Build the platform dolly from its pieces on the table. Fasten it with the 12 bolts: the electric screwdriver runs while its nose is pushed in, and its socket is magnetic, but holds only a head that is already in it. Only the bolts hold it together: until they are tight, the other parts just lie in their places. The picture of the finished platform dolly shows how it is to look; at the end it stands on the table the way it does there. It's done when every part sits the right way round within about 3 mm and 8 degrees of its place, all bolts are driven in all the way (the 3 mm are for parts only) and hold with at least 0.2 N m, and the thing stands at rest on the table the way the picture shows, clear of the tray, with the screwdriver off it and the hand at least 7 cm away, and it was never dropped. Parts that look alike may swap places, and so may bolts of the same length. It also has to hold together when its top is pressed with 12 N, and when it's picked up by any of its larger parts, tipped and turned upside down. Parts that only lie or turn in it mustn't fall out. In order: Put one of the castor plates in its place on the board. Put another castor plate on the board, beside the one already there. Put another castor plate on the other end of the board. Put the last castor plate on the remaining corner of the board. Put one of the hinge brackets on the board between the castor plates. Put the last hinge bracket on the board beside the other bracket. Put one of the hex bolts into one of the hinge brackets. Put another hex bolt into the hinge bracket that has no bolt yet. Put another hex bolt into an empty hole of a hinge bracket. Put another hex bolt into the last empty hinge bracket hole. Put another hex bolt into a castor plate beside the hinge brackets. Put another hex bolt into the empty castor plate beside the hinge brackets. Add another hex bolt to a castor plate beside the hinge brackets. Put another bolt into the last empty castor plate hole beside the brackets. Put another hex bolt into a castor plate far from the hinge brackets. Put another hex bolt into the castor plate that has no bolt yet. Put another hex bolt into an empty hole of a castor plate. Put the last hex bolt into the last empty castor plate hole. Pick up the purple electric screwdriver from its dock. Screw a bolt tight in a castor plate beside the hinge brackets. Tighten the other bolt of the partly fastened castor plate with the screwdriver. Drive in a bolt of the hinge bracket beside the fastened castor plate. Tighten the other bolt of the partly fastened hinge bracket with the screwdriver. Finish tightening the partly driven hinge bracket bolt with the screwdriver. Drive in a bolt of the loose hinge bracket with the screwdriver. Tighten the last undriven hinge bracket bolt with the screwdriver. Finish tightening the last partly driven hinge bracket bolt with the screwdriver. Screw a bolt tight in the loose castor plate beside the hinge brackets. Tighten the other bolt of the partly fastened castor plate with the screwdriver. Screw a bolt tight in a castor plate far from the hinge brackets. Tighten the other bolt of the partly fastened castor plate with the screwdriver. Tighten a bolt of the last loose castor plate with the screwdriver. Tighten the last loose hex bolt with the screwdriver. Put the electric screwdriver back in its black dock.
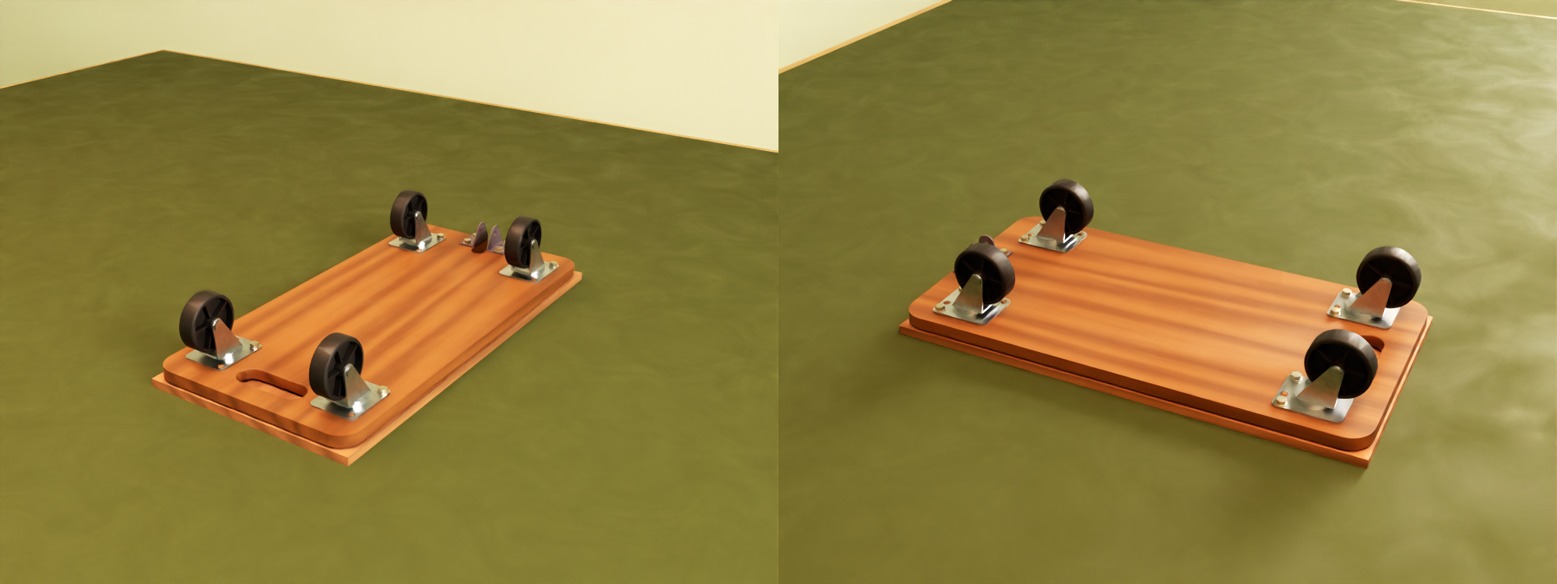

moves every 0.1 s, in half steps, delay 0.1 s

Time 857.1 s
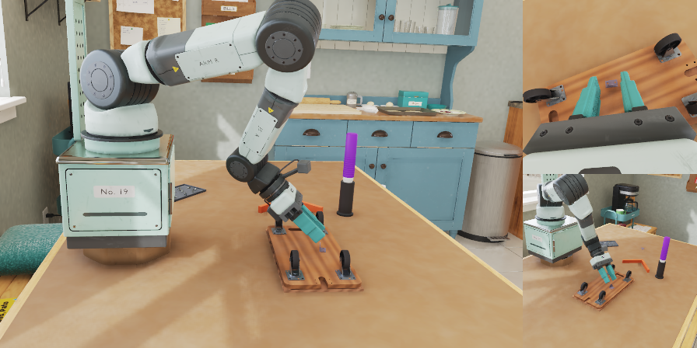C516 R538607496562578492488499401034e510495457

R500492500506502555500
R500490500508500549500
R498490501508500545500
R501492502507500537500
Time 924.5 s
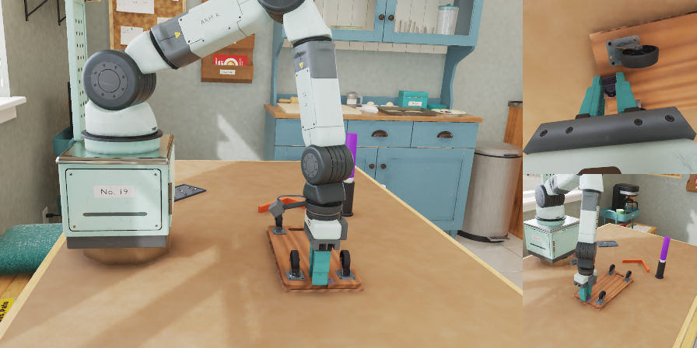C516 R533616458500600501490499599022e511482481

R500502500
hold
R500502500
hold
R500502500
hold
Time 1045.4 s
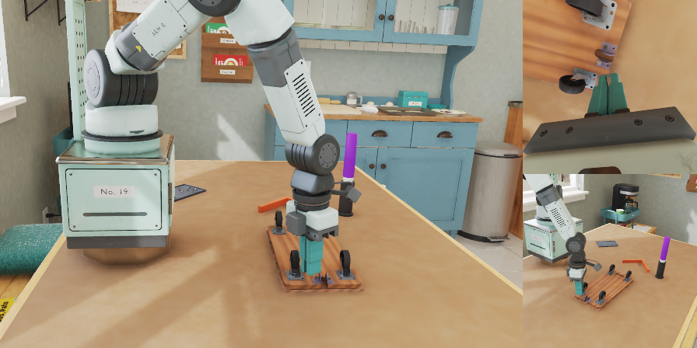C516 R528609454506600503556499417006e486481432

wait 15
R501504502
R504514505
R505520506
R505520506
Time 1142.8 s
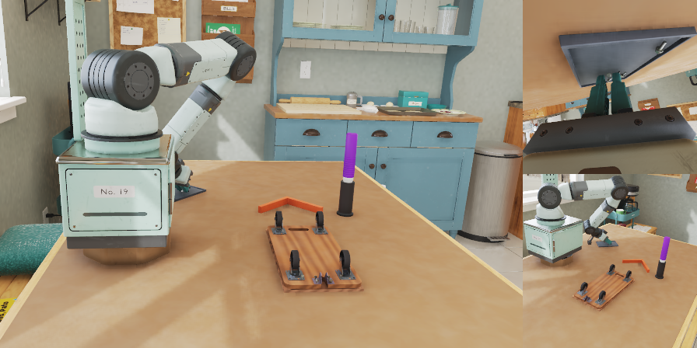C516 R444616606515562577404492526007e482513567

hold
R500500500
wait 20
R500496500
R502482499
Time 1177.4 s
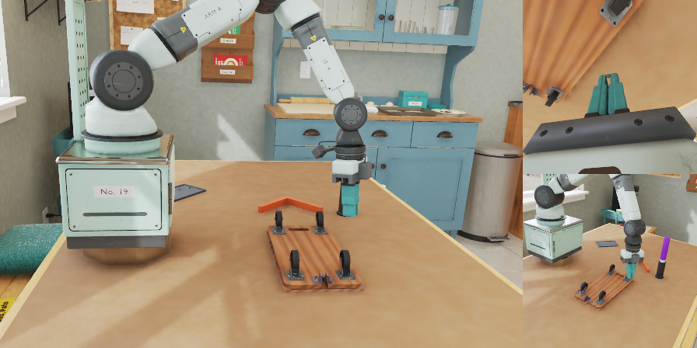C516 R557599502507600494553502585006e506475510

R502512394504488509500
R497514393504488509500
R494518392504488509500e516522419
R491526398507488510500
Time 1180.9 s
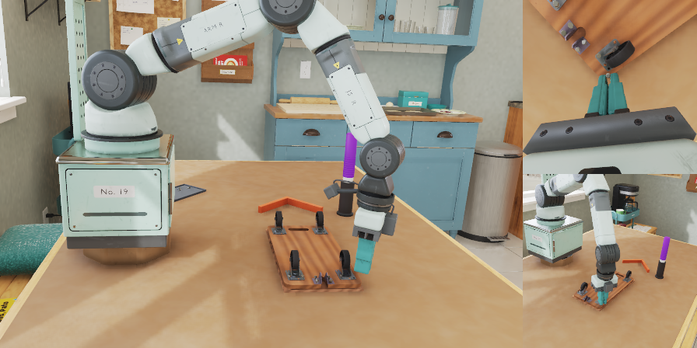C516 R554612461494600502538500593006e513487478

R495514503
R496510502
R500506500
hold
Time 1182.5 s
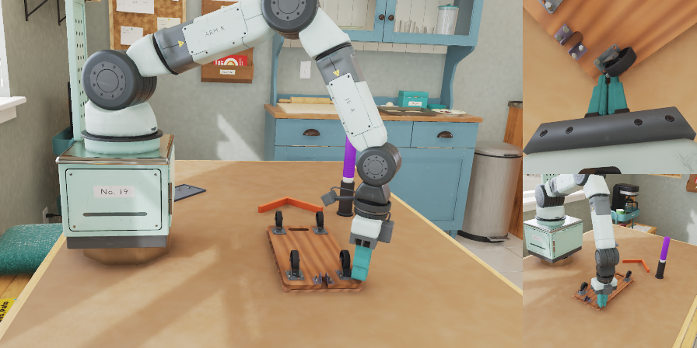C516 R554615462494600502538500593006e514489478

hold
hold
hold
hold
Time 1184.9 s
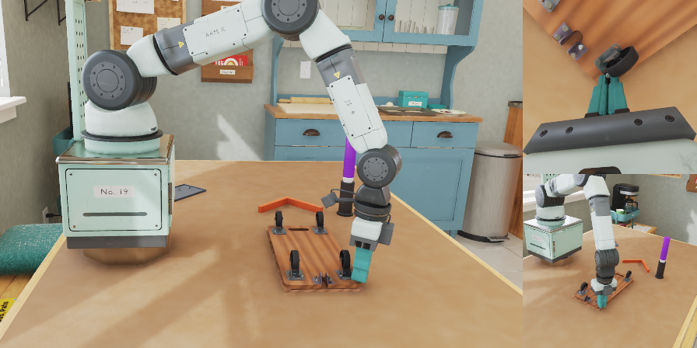C516 R554616462494600502538500593006e514490478

hold
hold
hold
R503500501500500500515
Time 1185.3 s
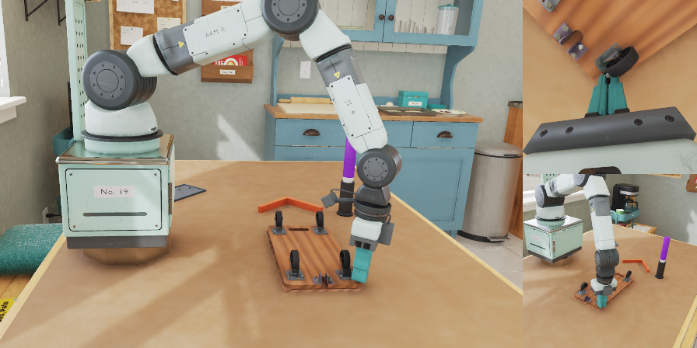C516 R554616462494600502538500593006e514490478

R503500501500500500505
hold
hold
hold
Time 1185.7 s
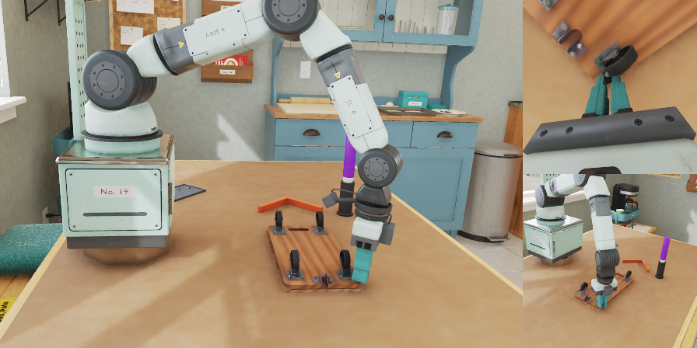C516 R554616462494600502538500593011e515490478

hold
hold
hold
hold
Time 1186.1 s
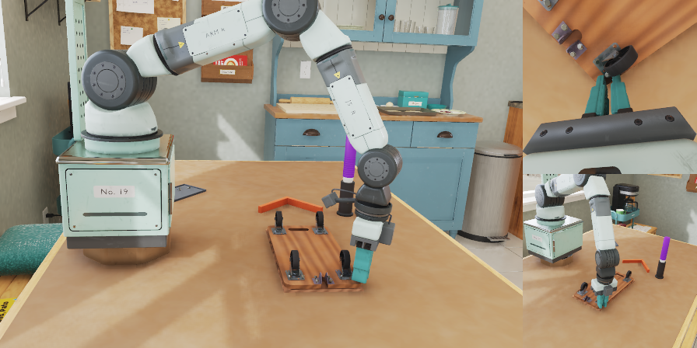C516 R554616462494600502538500593011e515490478

hold
hold
hold
hold
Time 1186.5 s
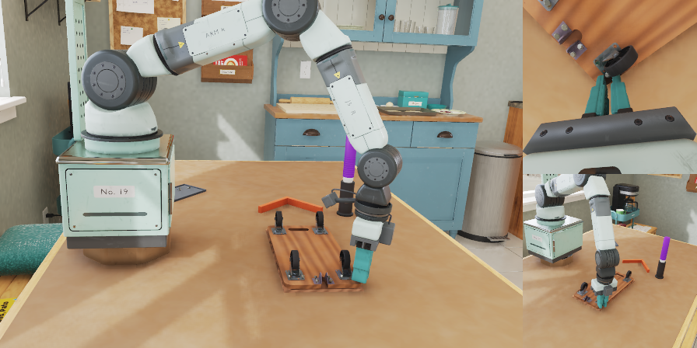C516 R554616462494600502538500593011e515490478

hold
hold
hold
hold
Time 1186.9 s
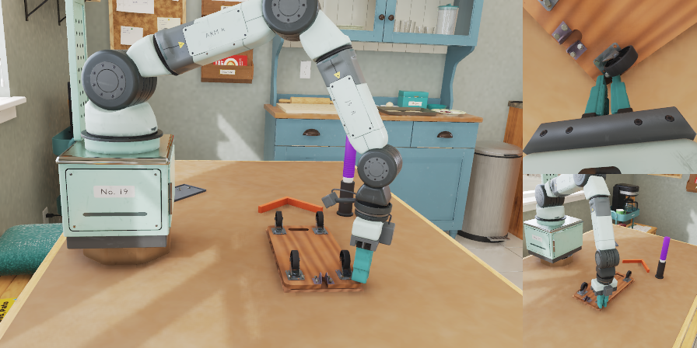C516 R554616462494600502538500593011e515490478

hold
hold
hold
hold
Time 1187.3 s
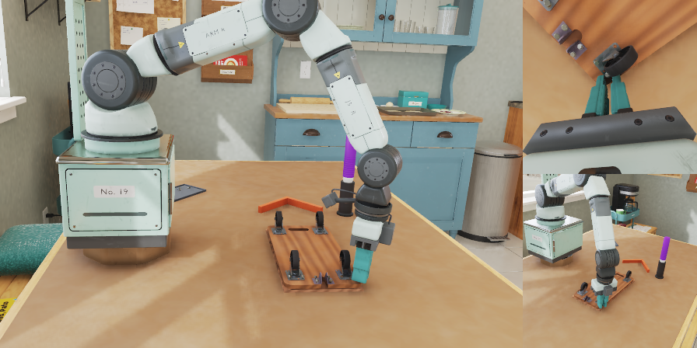C516 R554616462494600502538500593011e515490478

hold
hold
hold
hold
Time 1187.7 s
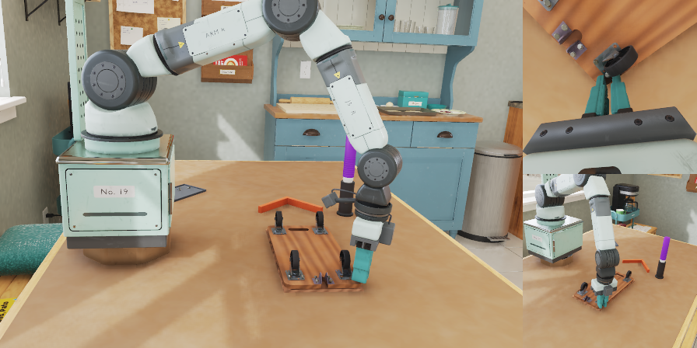C516 R554616462494600502538500593011e515490478

hold
hold
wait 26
R502494499
R504484498
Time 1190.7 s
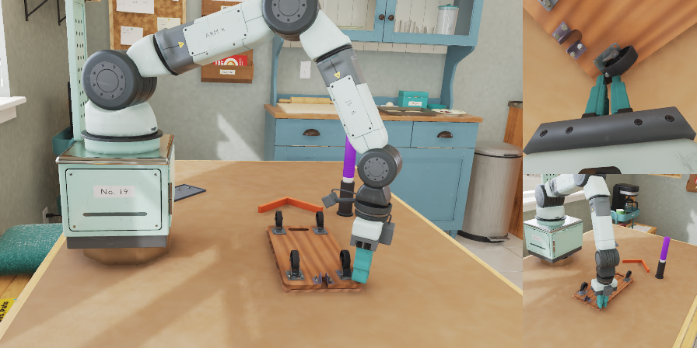C516 R554615462494600502538500593011e514490478

R505470502500498500500
R505458511503494501500
R506452535504480503500
R504452563506466504500
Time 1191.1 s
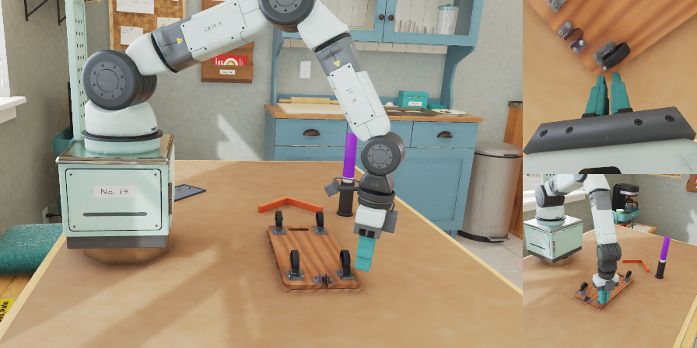C516 R555606467493600503528499596011e512484480

R503458585509452505500
R499468596510444506500
R496478602512440506500
R490484605512440507500
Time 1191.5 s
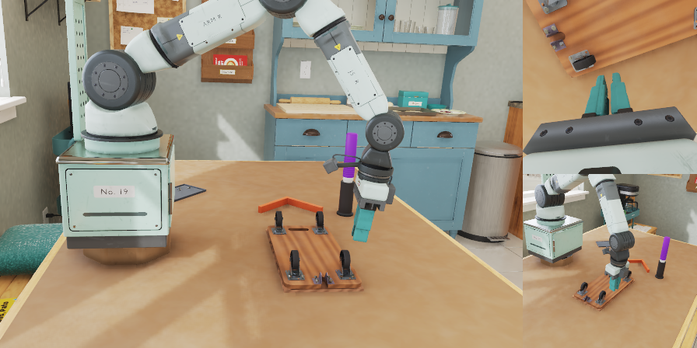C516 R555600484488599506494493600011e510479486

R485488603512440507500
R485490603512440507500
R481490603514438506500
R473490597514440506500
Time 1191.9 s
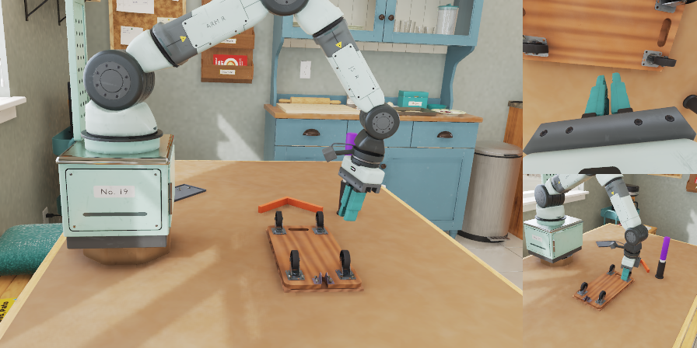C516 R551597508478597508447481583011e510479493

R469490597514440506500
R465492597515440508500
R461494594515440508500
R458494593515440508500
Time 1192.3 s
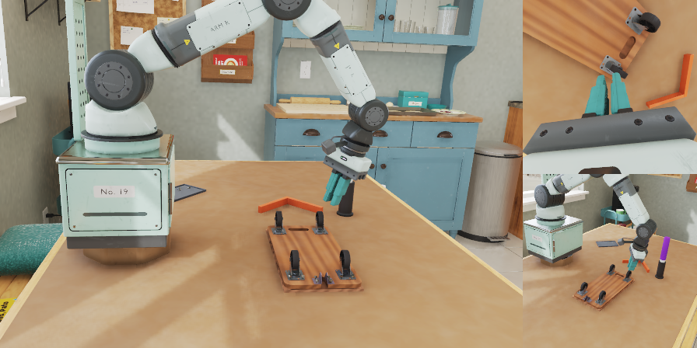C516 R544596526470595507421471554011e511480499

R453492596516438510500
R448492594516438510500
R440494593516438510500
R440496587517440512500
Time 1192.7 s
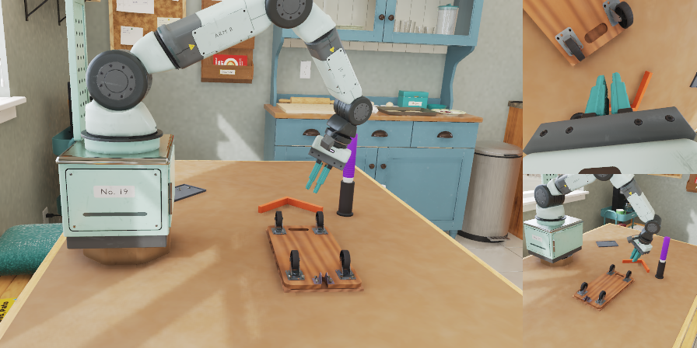C516 R533594546461592502408462511011e511483508

R436496584519440511500
R430498585519438513500
R426498578518440514500
R423496570518438514500
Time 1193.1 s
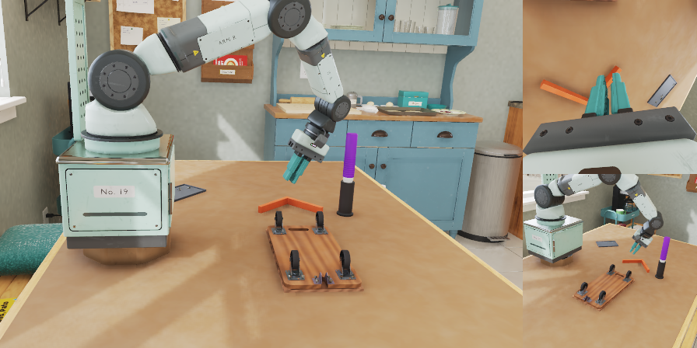C516 R517594565453588493421454459011e511488517

R422496564519440515500
R420500561519440517500
R417502558519440517500
R410502557518440518500
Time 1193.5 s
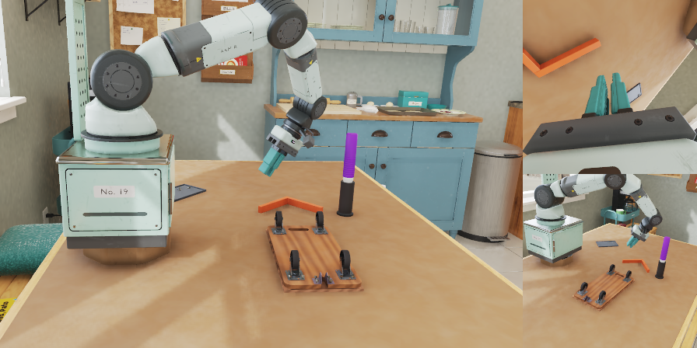C516 R501594577448584484449454427011e509493527

R410506552518442520500
R404508549519440522500
R399506544518440523500
R396502537518442523500
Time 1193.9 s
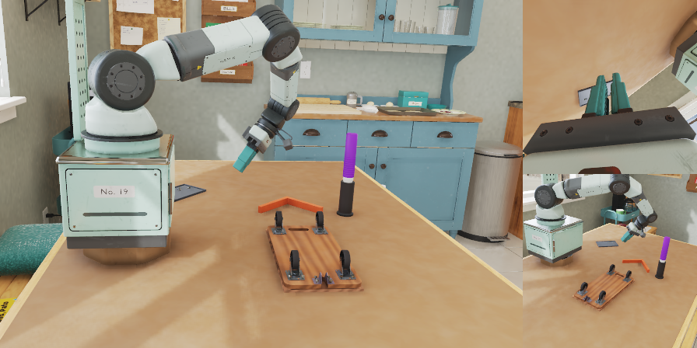C516 R481595587445578471493461408011e506501539

R397504530517442525500
R402508523517442525500
R400512517517442527500
R401516512517444530500
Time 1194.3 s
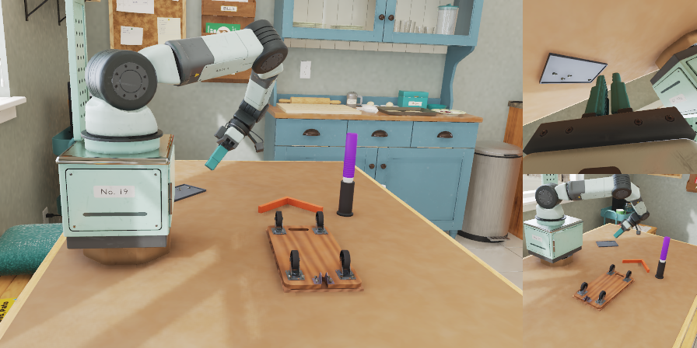C516 R460596592447573456539475411011e499509550

R404518508515444531500
R401518506513444532500
R402522500513444532500
R408528493510448531500
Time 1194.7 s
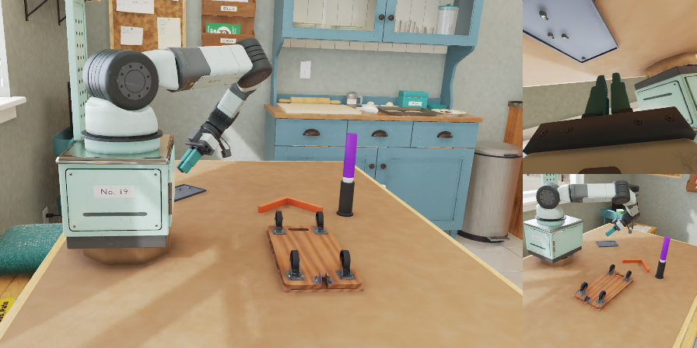C516 R437601593453565440578500438011e490520561

R425532492508460525500
R446532493505472520500
R471524496503484512500
R490510498
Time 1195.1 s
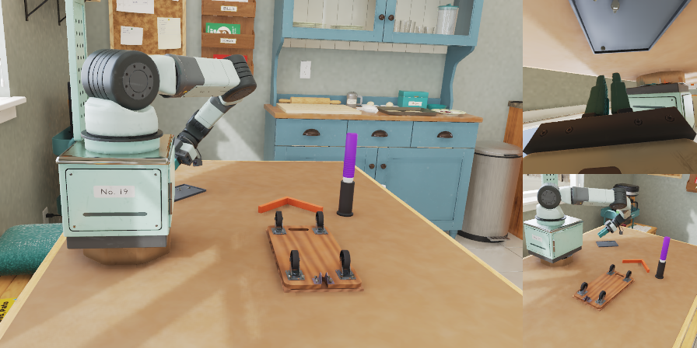C516 R427607592457561434588511453011e482529567

hold
hold
hold
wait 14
R498510501
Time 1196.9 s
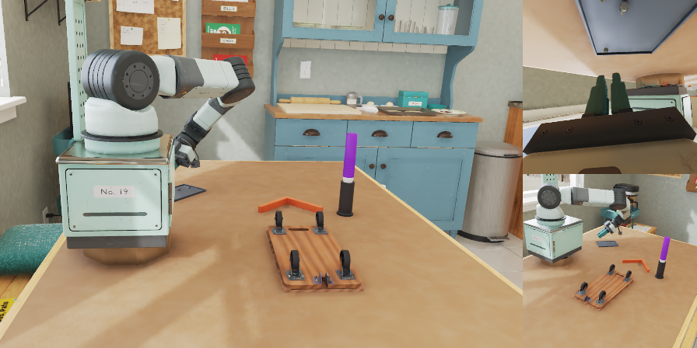C516 R427607592457561434588511453011e482529567

R498520501
R498530501
R498532501
R498528501
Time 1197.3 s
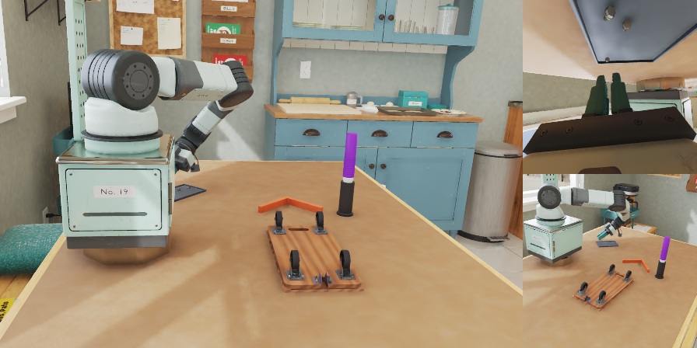C516 R426612592457561434588511453011e481533568

R500522500
R500514500
R500508500
R498504501
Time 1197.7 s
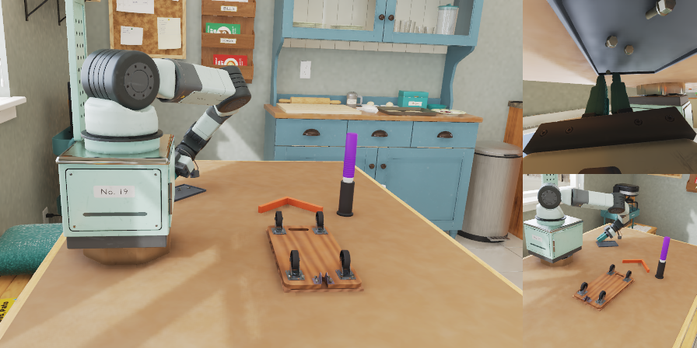C516 R426616592457561434588511453011e480535568

hold
R500502500
R500502500500500500489
hold
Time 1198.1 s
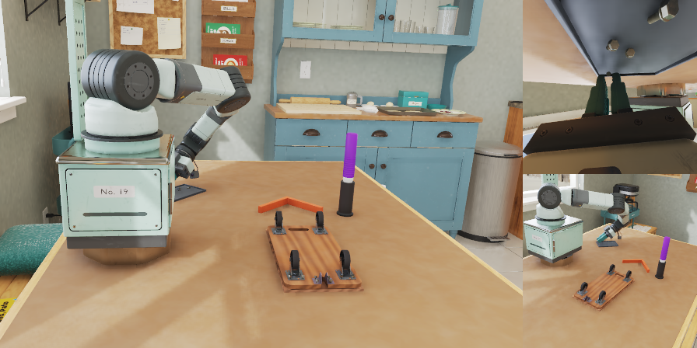C516 R426616592457561434588511453011e480535568

hold
hold
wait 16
R503488501
R507472501502500499500
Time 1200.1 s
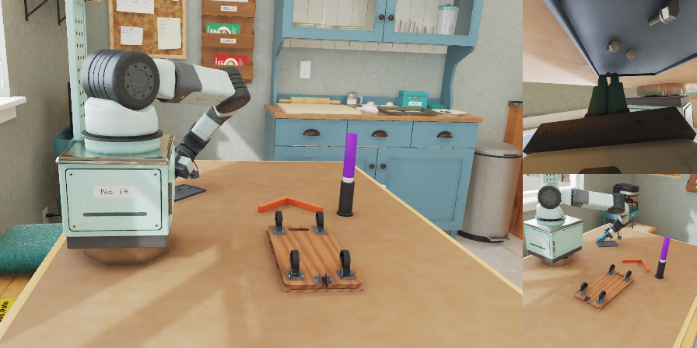C516 R426615592457561434588511453006e480535568

R525456501506504499500
R547446502511508499500
R573450500515512499500
R590460497520514499500
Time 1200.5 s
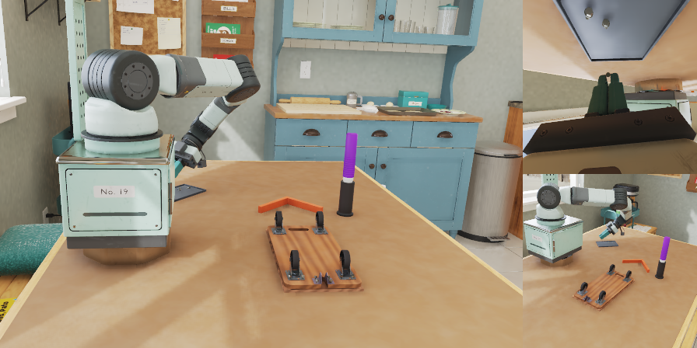C516 R436605592454567441585514450006e489524562

R596472492521516499500
R599480488522516496500
R593486482521516492500
R593488477521516492500
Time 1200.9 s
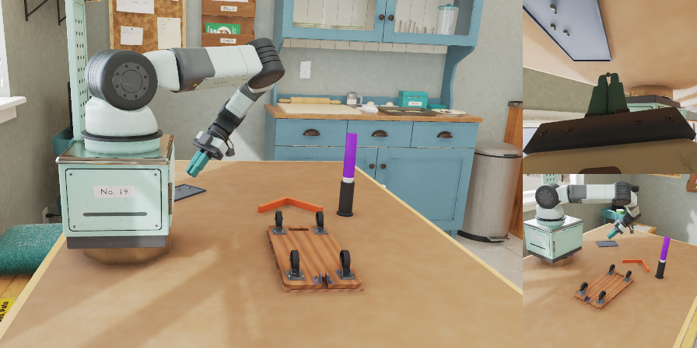C516 R458600589450577461579521442006e504515546

R595490472522514490500
R596492469519514489500
R595492463518514487500
R595492457518514487500
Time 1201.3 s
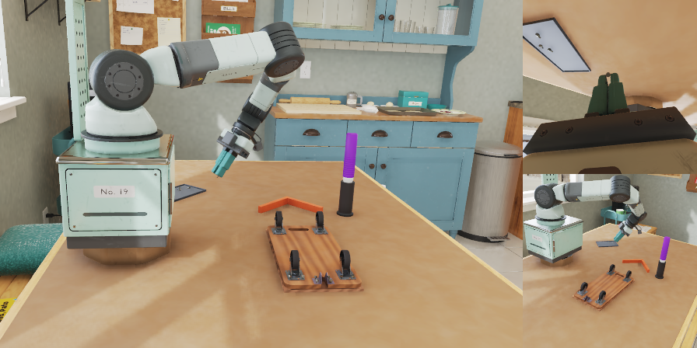C516 R476599583453585476575523438006e513506529

R594492450517514485500
R590496448515514484500e520470408
R586498443513512485500
R584498435512512483500
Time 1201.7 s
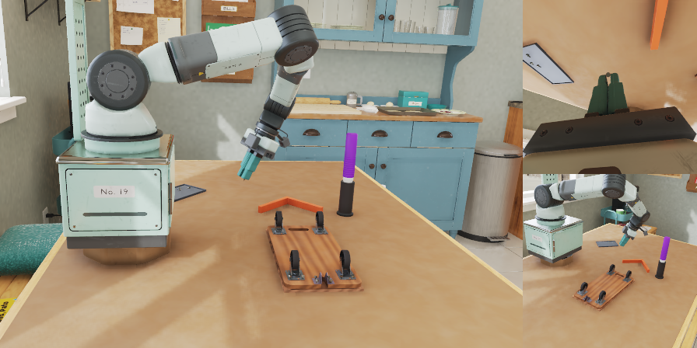C516 R498598570462592492570523433006e517499509

R582500431511512481500
R580504431510514480500
R574506429508512480500
R572504423506512480500
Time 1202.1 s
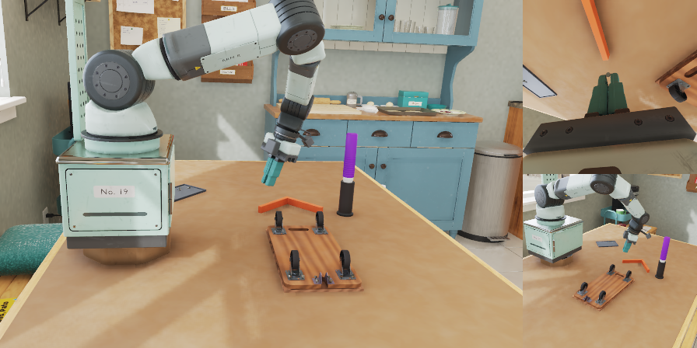C516 R514598555475597501567518428006e517492493

R566506420504512480500
R558510419503512479500
R552512415501512479500
R550512410501512479500
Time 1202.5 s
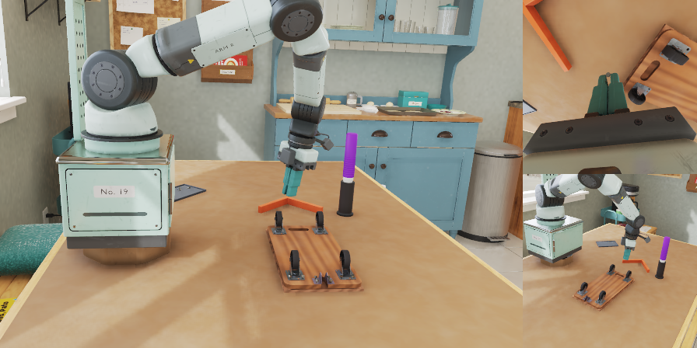C516 R525600540489599505563511423006e513486481

R546518407499512480500
R541526409498510481500
R531530425495508485500e492496479
R523534442497506488500
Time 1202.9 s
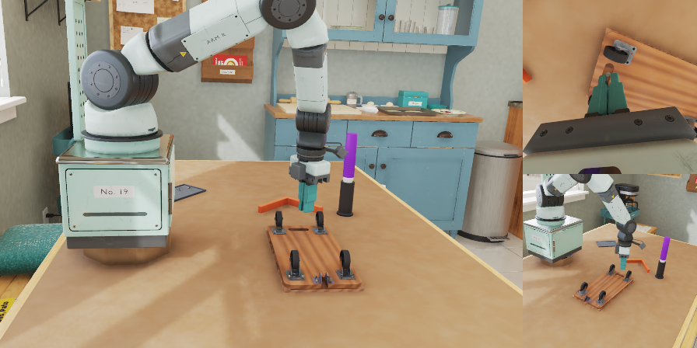C516 R534606520503600503557501418006e510483473

R514524469497504493500
R506510488
hold
hold
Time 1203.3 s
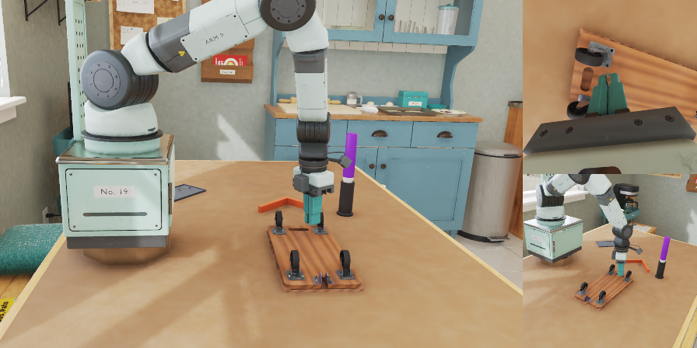C516 R536608517506600502556499417006e511484473

R500500500
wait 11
R501506502
R502516504
R503522505
R504522505
